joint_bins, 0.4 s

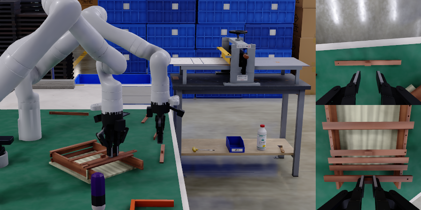R joints 5 41 -39 100 32 50 74, 457 -103 97, 0 0 -100, 75 67 0, 17. L joints 25 53 10 67 -9 61 -11, 631 115 76, 0 0 -100, -7 -100 0, 36. Camera 585 -1731 669, 2 97 -24, 100 -2 0

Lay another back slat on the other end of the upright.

128 132 131 133 132 118 126 36 127 136 127 126 127 121 128 108
